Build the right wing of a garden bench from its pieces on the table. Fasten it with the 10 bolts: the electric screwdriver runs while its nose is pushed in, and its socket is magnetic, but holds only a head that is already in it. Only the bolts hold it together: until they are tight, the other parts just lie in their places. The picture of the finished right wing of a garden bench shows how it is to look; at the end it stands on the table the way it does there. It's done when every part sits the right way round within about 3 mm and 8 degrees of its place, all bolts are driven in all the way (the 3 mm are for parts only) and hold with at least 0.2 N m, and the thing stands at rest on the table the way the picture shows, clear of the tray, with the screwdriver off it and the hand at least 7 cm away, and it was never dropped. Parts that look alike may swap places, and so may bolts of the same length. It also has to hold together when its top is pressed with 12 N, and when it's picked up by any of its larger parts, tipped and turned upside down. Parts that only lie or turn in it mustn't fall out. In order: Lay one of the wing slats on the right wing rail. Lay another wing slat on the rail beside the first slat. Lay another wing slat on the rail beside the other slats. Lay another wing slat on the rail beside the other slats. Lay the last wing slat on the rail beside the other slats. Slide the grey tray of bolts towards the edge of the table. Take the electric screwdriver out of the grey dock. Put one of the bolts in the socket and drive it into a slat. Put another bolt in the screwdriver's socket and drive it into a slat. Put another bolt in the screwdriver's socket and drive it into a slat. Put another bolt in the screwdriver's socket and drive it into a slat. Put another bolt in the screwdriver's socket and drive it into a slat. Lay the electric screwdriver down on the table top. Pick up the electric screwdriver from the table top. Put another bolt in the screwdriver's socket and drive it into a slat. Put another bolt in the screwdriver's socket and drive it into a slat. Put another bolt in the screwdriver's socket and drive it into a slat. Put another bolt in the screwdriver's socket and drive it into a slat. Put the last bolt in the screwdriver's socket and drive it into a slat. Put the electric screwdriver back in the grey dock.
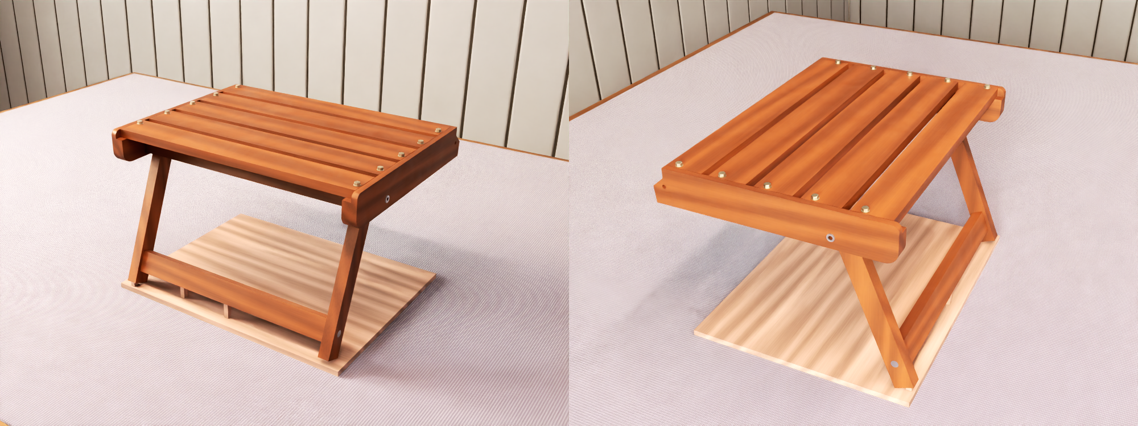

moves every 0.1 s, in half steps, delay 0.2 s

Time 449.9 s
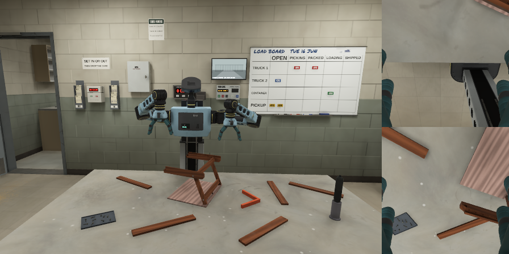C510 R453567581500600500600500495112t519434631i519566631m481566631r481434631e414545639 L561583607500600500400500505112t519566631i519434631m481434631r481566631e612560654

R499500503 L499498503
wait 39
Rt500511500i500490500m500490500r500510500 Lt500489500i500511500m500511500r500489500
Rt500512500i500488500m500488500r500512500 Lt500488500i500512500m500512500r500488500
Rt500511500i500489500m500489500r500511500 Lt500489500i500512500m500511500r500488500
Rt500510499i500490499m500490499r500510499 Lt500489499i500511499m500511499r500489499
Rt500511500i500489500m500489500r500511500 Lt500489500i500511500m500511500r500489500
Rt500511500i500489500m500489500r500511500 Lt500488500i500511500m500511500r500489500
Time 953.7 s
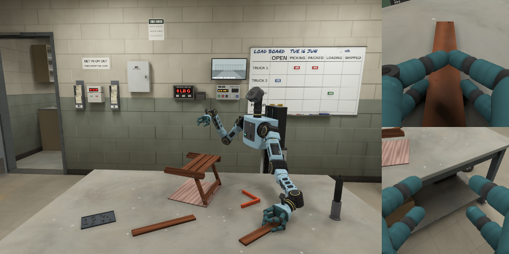C510 R521580741448534422417500555045t518469631i519531631m481531631r481469631e588628791 L586649476421524443442500581000t519509627i519496626m481476631r481523631e634623583

hold
hold
hold
hold
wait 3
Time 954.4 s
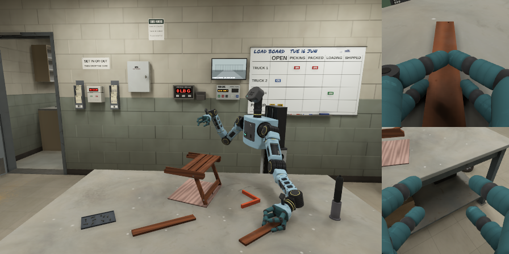C510 R521580741448534422417500555045t518469631i519531631m481531631r481469631e588628790 L586649477421524443442500581000t519509627i519496626m481475631r481523631e632623583

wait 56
L501504502
hold
hold
L501502502
hold
L503498501
L503496501
L503490501
L501480502
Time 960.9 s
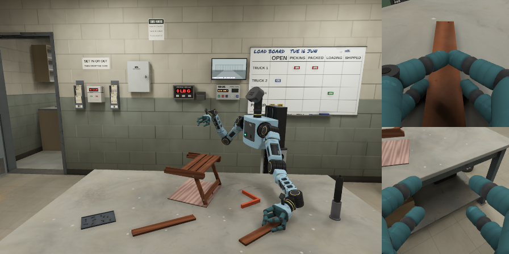C510 R521580741448534422417500555045t518469631i519531631m481531631r481469631e588628791 L586649477421525444442500581000t519509627i519496626m481476631r481523631e632623583

L501470502
L498458505500502500500
L496448510499502498500
L487436521499506498500
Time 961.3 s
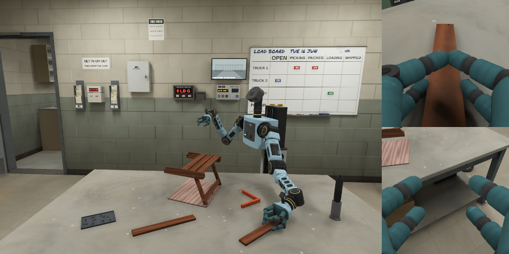C510 R521580740448534422417500555045t518469631i519531631m481531631r481469631e588628791 L586646476421525444442500581000t519509627i519496626m481476631r481523631e633624584

L479426533498508496500
L467416546498510494500
L458412556498514494500
L451408564498516494500
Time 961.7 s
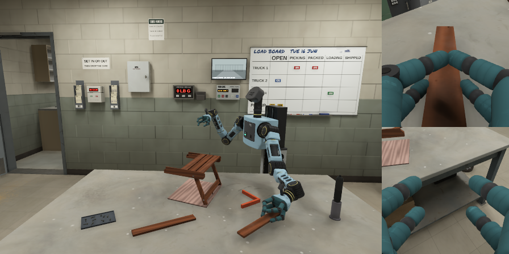C510 R521580740448534422417500555045t518469631i519531631m481531631r481469631e588628791 L583636480420527446444501583000t519509627i519496626m481476631r481523631e634627586

L451408568498518494500
L449408569495518493500
L449408571495518493500
L447408570495518493500
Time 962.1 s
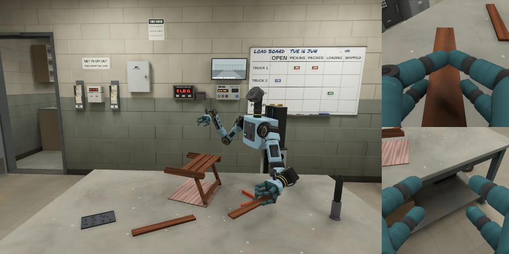C510 R521580740448534422417500556045t518469631i519531631m481531631r481469631e588628791 L575620491417529452451504587000t519509627i519496626m481476631r481523631e634629588

L449408569497518493500
L449406569497518493500
L450406566497518493500
L448406567497518493500
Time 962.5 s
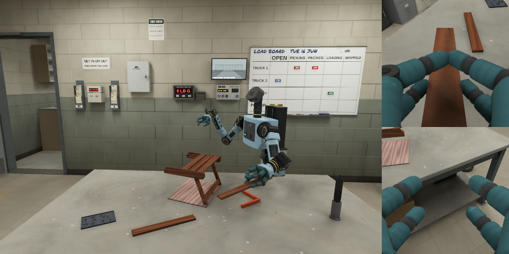C510 R521580741448534422417500556045t518469631i519531631m481531631r481469631e588628791 L565605502414532460460509591000t519509627i519496626m481476631r481523631e634626586

L449404569497518493500
L451406570497518493500
L452408572497518493500
L450416573497518493500
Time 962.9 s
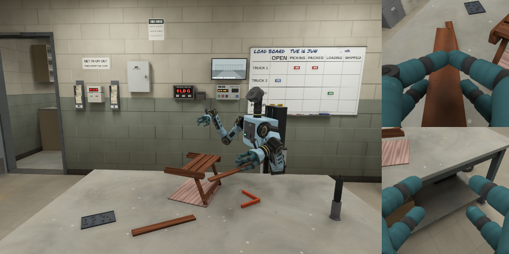C510 R521580741448534422417500556045t518469631i519531631m481531631r481469631e588628790 L556590514413536467470512595000t519509627i519496626m481476631r481523631e631620580

L448424574496518495500
L444440580496518495500
L438456584496518495500
L434472591498518494500e484472487
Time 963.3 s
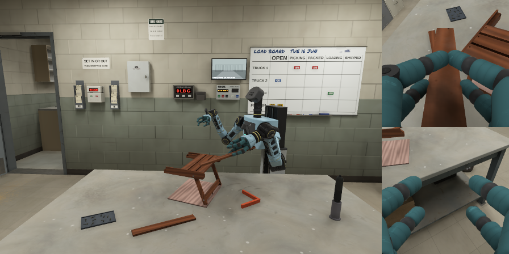C510 R521580741448534422417500556045t518469631i519531631m481531631r481469631e588628790 L547576526412540475480515597000t519509627i519496626m481476631r481523631e628612575

L431486594498518496500
L430494597497518497500
L430498597497518497500
L428496597497520497500
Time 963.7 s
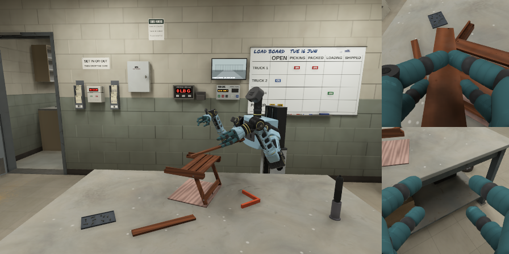C510 R521580741448534422417500556045t518469631i519531631m481531631r481469631e588628791 L535572542411543483490517598000t519509627i519496626m481476631r481523631e625608574

L426496598497520497500
L426498598497520497500
L428498597497518497500
L434498591497518497500
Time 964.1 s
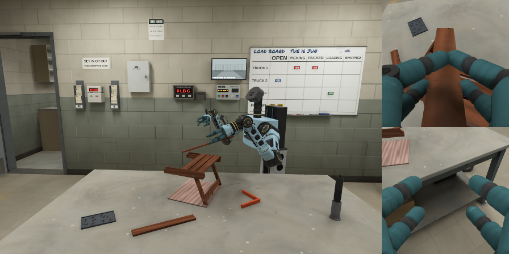C510 R521580741448534422417500556045t518469631i519531631m481531631r481469631e588628791 L522572558411545492501519598000t519509627i519496626m481476631r481523631e618605574

L441496581497516497500
L453496565497512499500
L467496546499510498500
L481496527500506500500
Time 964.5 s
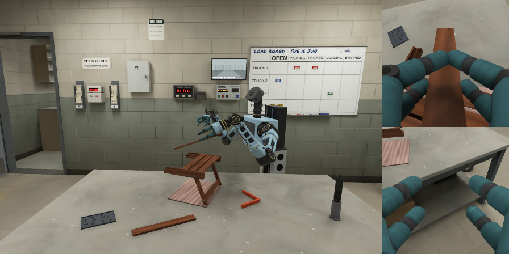C510 R521580741448534422417500556045t518469631i519531631m481531631r481469631e588628791 L510572573412547499510521597000t519509627i519496626m481476631r481523631e608603577

hold
L498498505
hold
hold
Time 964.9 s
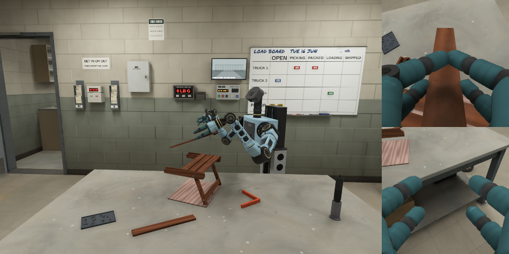C510 R521580741448534422417500556045t518469631i519531631m481531631r481469631e588628791 L507572578412548502514521597000t519509627i519496626m481476631r481523631e606603578

L503498501
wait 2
B502497503
B505492507
B507487511
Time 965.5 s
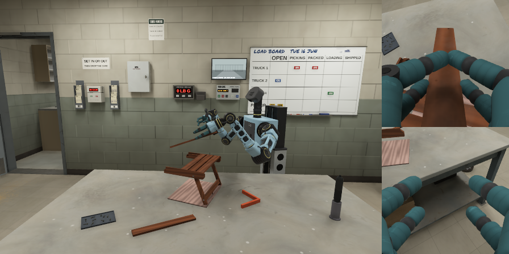C510 R521580740448534422417500555045t518469631i519531631m481531631r481469631e587628791 L507572578412547502513521597000t519509627i519496626m481476631r481523631e606603579

B509484514
B512480517
B514476521
B516472525
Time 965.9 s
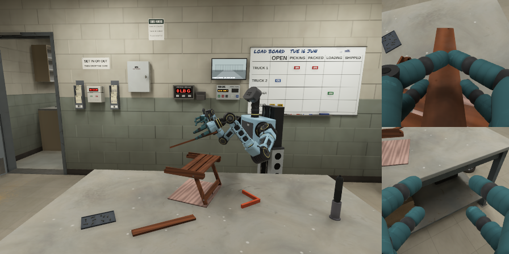C510 R513580741451534419414500552045t518469631i519531631m481531631r481469631e578628794 L506572579412547498509521597000t519509627i519496626m481476631r481523631e605603583

B519468528
B521465530
B523462533
B525458537
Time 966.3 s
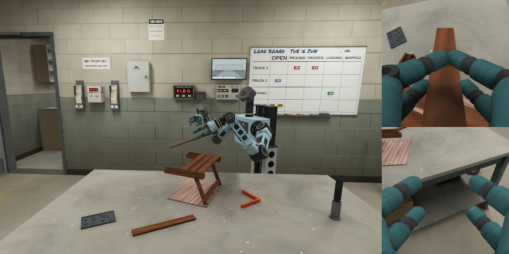C510 R499580742458534416410500544045t518469631i519531631m481531631r481469631e559628800 L506572579412547491501521598000t519509627i519496626m481476631r481523631e604603592

B528455540
B529452542
B531450544
B533448547
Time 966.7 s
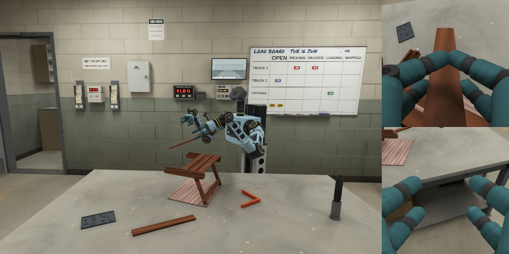C510 R479580741468534411406500533045t518469631i519531631m481531631r481469631e531628806 L505572580414547480490521597000t519509627i519496626m481476631r481523631e601603605

B534445549
B535443550
B537442551
B538440553
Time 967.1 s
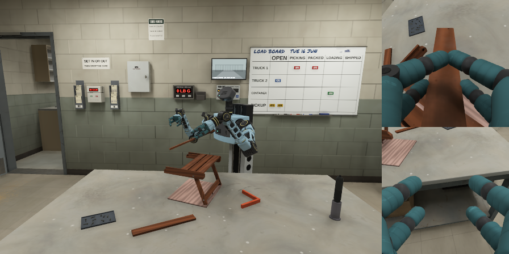C510 R454580736482534408402500519045t518469631i519531631m481531631r481469631e496628808 L504572581418547468475521595000t519509627i519496626m481476631r481523631e595603619

B538439555
B539438555
B539437555
B540437556
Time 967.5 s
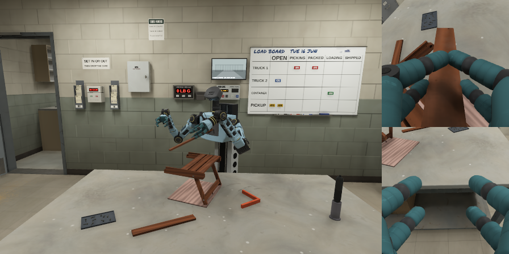C510 R428580727497534406400500503045t518469631i519531631m481531631r481469631e457628805 L502572582424547455460521589000t519509627i519496626m481476631r481523631e586603635

B540437557
B540437556
B539438556
B539438555
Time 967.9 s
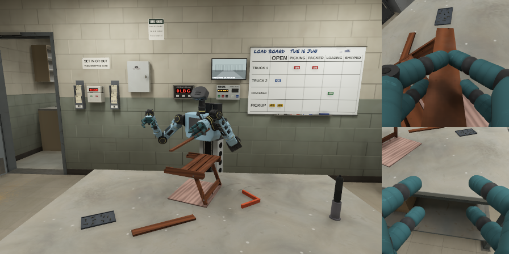C510 R402580713514534407401500486045t518469631i519531631m481531631r481469631e418628794 L500572582433547443445521581000t519509627i519496626m481476631r481523631e573603649

B538439554
B538440553
B537442552
B535444550
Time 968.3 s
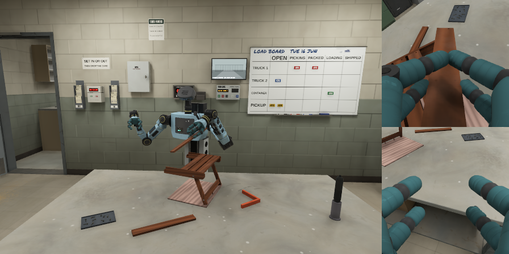C510 R380580695529534410405500469045t518469631i519531631m481531631r481469631e382628778 L498572583444547432433521571000t519509627i519496626m481476631r481523631e560603660

B534445549
B533447547
B531450544
B529453542
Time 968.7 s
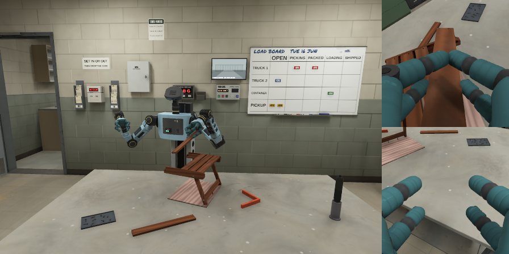C510 R363580675542534416410500455045t518469631i519531631m481531631r481469631e353628758 L497572582455547425423521560000t519509627i519496626m481476631r481523631e546603668

B527455540
B525458537
B523462533
B521465530
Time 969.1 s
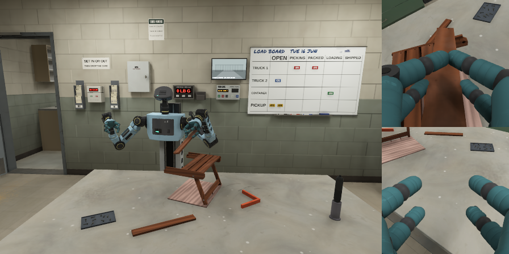C510 R351580658552534421417500445045t518469631i519531631m481531631r481469631e331628739 L495572582464547420416521550000t519509627i519496626m481476631r481523631e534603673

B519468528
B517472525
B514476521
B512480517
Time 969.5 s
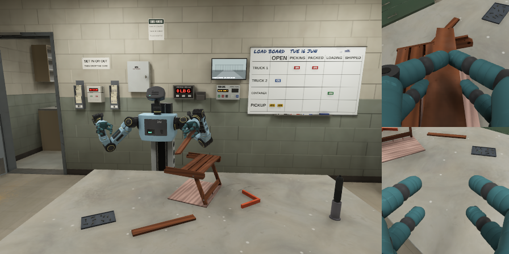C510 R344580645559534426422500438045t518469631i519531631m481531631r481469631e317628724 L494572581471548417412522543000t519509627i519496626m481476631r481523631e525603676

B509484514
B507488511
B504492507
hold
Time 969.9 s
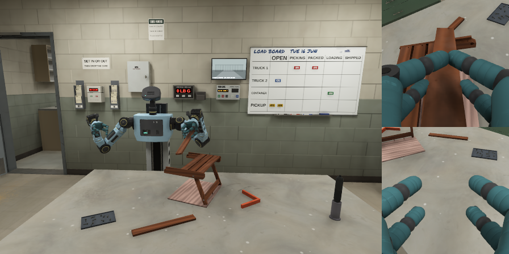C510 R341580638562534429424500434045t518469631i519531631m481531631r481469631e311628716 L494572581475548416410521539000t519509627i519496626m481476631r481523631e520603677

hold
hold
hold
hold
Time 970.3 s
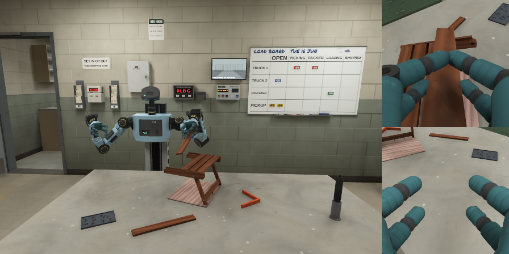C510 R341580638562534429425500434045t518469631i519531631m481531631r481469631e310628715 L494572582475547415410521538000t519509627i519496626m481476631r481523631e520603677

hold
hold
hold
hold
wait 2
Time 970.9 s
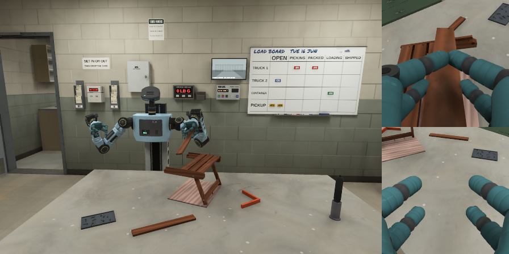C510 R341580637562534429425500434045t518469631i519531631m481531631r481469631e310628715 L494572581475547416410521538000t519509627i519496626m481476631r481523631e520603677

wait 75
L501502502498500501500
L501508502496502500500
L502520499490504502500
L502534495480506504500
L503552492474508504500
L502566490468508507500
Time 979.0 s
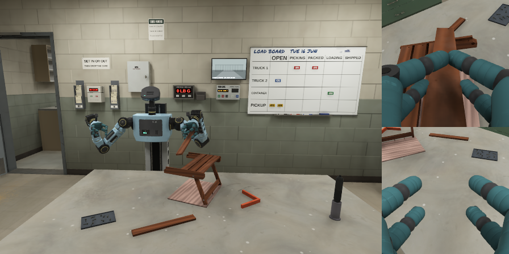C510 R341580637562534429425500434045t518469631i519531631m481531631r481469631e310628715 L494574581474544414411522539000t519509627i519496626m481476631r481523631e520607680

L504574490466508508500
L502574490470508506500
L504568494477506503500
L503558497486502502500
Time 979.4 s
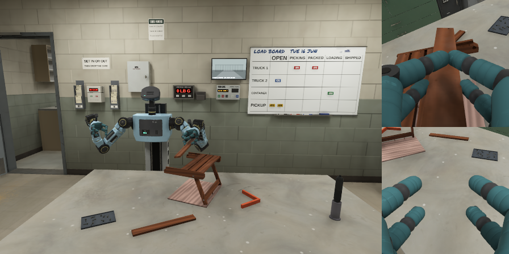C510 R341580637562534429425500434045t518469631i519531631m481531631r481469631e310628715 L494585579468527409412526539000t519509627i519496626m481476631r481523631e518619689

L502544499492500501500
L500530500496500502500
L501518502
L501508502
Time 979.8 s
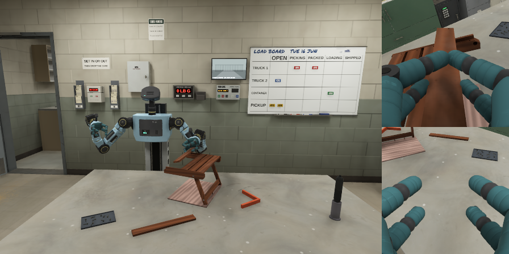C510 R341580637562534429425500434045t518469631i519531631m481531631r481469631e310628715 L495594578466519408412528538000t519509627i519496626m481476631r481523631e516624694

hold
hold
hold
hold
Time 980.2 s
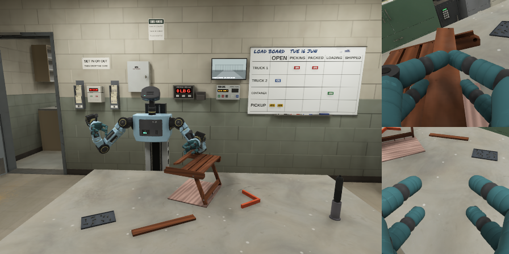C510 R341580637562534429425500434045t518469631i519531631m481531631r481469631e310628715 L495596578466519408412528538000t519509627i519496626m481476631r481523631e516625694

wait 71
L501502502
L500508500501500502500
L500514500503500501500
L498518501503500503500
L499518503
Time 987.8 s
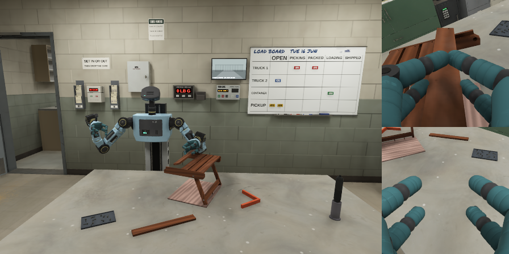C510 R341580637562534429425500434045t518469631i519531631m481531631r481469631e310628715 L495597578466519408412528539000t519509627i519496626m481476631r481523631e516625695

L499516503
L500510500
L499504498
hold
